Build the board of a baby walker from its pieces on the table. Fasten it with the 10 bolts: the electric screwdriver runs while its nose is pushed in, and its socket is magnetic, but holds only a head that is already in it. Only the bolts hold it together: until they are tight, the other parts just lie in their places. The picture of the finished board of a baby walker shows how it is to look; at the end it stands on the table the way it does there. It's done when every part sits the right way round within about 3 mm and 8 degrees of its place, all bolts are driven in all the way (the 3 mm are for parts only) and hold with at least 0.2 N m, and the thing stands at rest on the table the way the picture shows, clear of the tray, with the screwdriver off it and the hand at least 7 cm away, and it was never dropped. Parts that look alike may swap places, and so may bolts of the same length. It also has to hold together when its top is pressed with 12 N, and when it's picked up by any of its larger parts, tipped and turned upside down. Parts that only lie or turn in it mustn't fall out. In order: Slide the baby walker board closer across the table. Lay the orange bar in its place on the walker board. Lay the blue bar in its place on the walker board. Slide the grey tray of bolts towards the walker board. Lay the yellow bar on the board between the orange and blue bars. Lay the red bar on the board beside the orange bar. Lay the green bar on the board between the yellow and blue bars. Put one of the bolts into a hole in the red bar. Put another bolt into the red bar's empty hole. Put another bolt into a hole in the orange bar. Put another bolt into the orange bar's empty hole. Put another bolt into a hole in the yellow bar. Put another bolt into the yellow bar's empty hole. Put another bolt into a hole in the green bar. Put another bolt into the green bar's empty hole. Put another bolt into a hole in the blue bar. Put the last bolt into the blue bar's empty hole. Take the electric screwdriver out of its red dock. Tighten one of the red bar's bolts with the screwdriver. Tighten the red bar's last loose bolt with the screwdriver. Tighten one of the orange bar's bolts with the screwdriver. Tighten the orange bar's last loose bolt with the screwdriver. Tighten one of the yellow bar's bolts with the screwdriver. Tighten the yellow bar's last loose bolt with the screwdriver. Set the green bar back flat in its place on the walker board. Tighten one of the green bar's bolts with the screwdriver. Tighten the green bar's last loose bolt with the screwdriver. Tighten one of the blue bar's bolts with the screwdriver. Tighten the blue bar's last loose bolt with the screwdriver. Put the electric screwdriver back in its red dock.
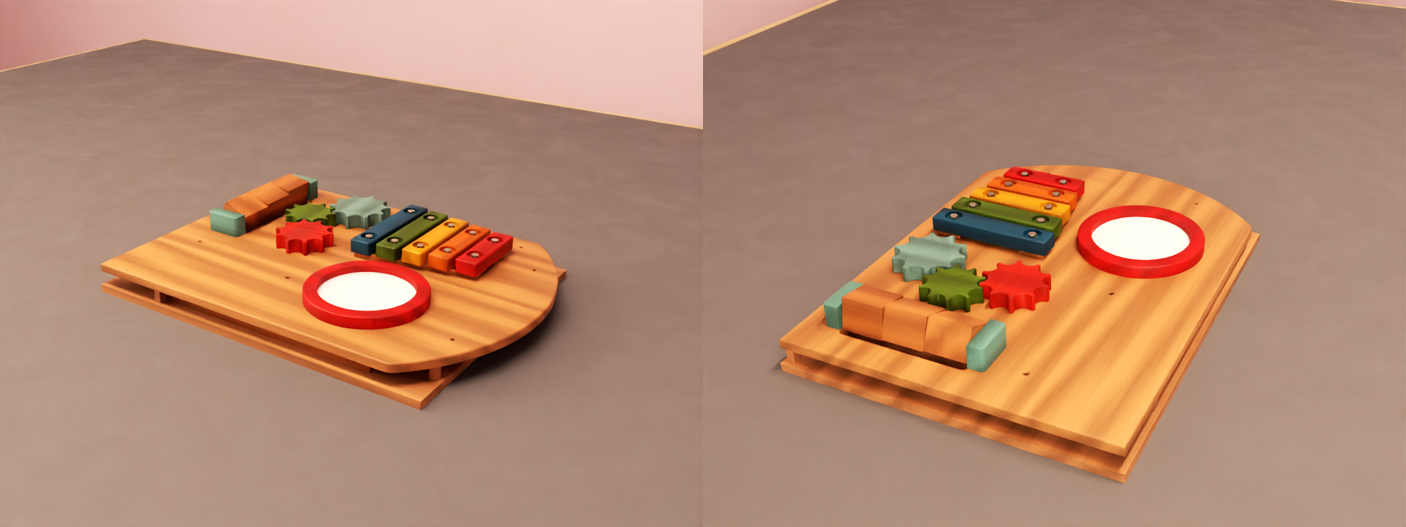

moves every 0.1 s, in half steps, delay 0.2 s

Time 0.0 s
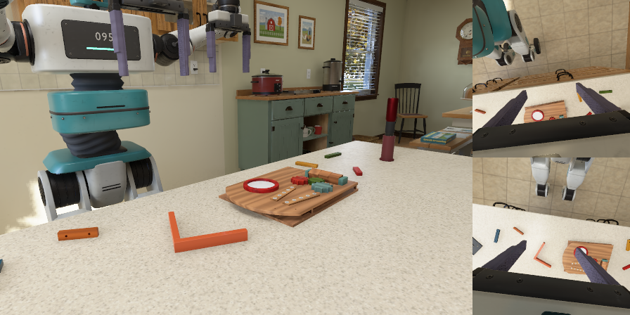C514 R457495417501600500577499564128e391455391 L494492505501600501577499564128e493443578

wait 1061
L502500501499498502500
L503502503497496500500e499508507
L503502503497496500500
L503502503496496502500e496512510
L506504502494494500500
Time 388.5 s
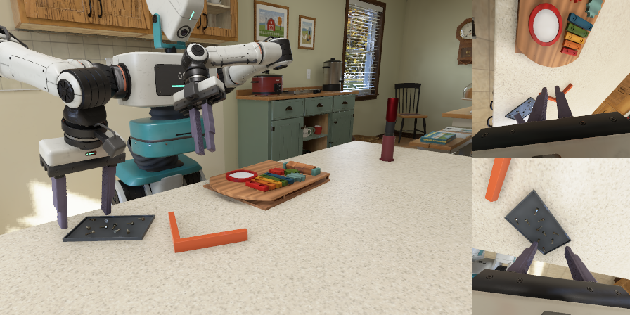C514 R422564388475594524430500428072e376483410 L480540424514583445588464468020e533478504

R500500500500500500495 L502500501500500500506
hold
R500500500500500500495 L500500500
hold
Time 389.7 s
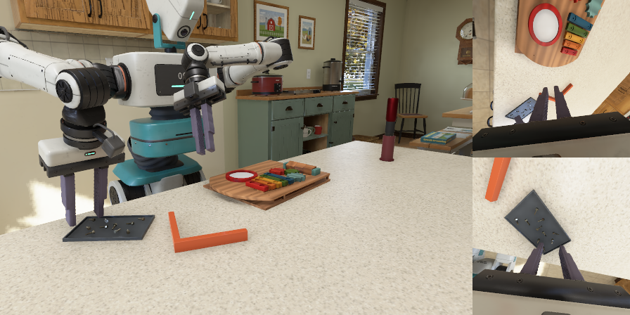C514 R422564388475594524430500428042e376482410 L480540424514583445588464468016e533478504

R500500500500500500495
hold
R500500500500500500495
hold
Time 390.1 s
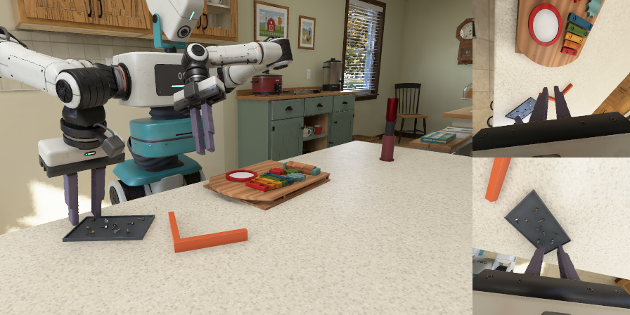C514 R422564388475594524430500428032e376482410 L480540424514583445588464468016e533478504

R500500500500500500495
hold
R500500500500500500495
hold
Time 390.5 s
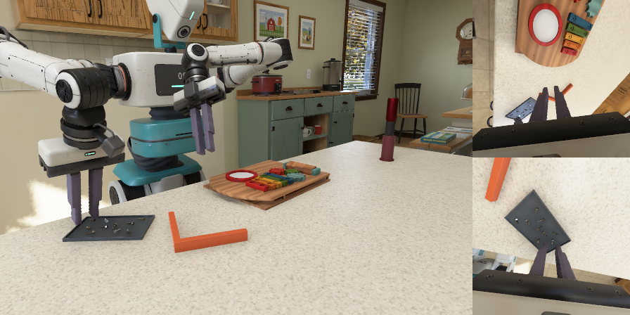C514 R422564388475594524430500428022e376482410 L480540424514583445588464468016e533478504

R500500500500500500495
hold
hold
R500502500
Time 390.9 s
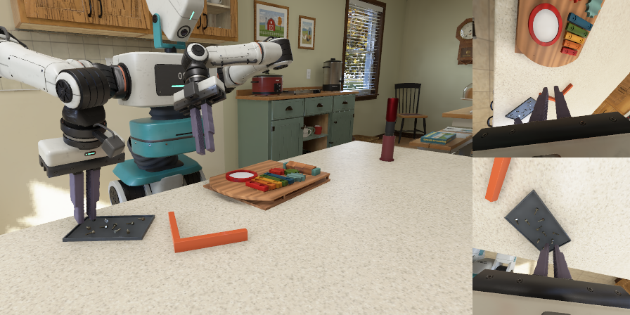C514 R422564388475594524430500428012e376482410 L480540424514583445588464468016e533478504

R498506499
R498510499
R498514499500498500503
R498514499
R499512502
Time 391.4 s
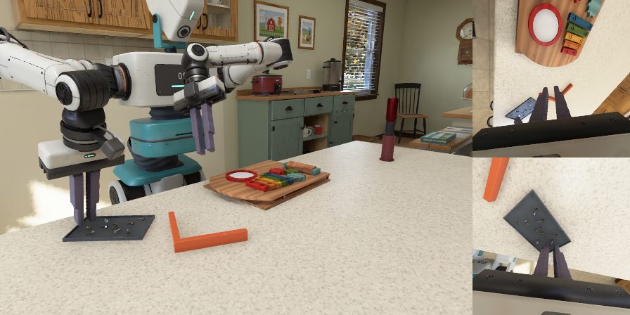C514 R421566388475594524431500428012e376483410 L480540424514583445588464468016e533478504

R499508502
R500504500500500500495
hold
hold
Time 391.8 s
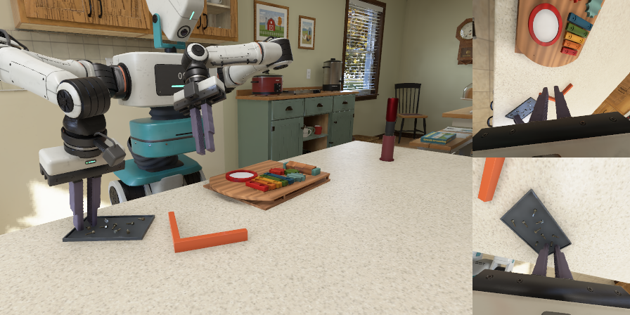C514 R421567388474594524431500428015e376484409 L480540424514583445588464468016e533478504

hold
hold
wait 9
R500500500500500500497
hold
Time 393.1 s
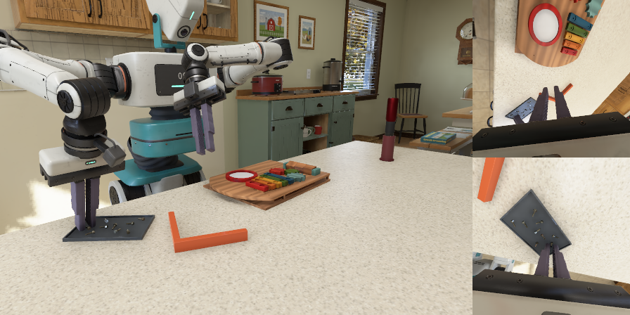C514 R421567388474594524431500428009e376484409 L480540424514583445588464468016e533478504

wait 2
R500500500500500500497
R500490500
R500476500
R506456502504494495504
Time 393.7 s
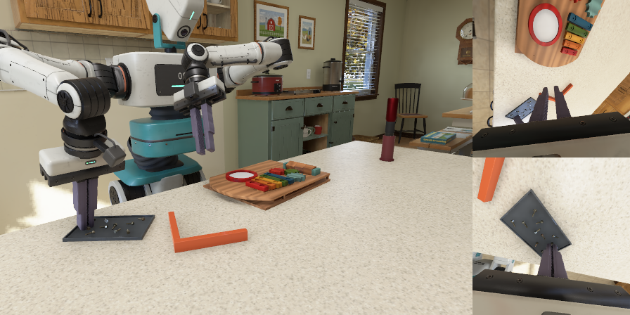C514 R421567388474594524431500428002e376484409 L480540424514583445588464468016e533478504

R514440505509486489500
R530450511517470478500
R545474518525454466500
R552488522528448458500
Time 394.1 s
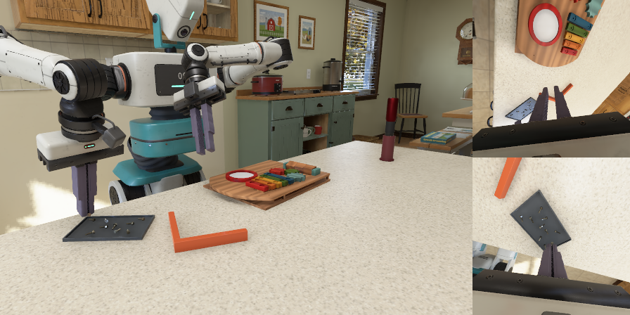C514 R424557388479594526437507422002e375482410 L480540424514583445588464468016e533478504

R557488523525448456500
R557488526522448453500
R556490525521448452500
R555492522519450448500e512514495
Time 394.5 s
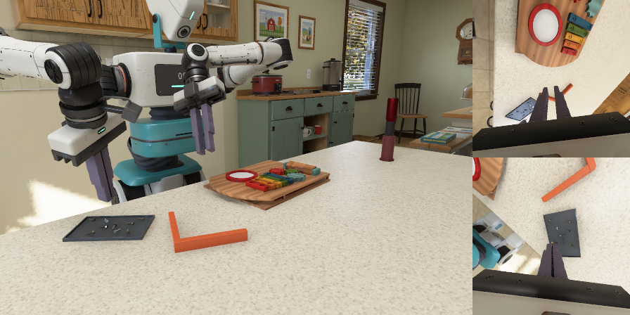C514 R435554393495592539478537410002e377485409 L480540424514583445588464468016e533478504

R558490522516452445500
R557488523512452444500
R556486525510452443500
R554486523507456440500
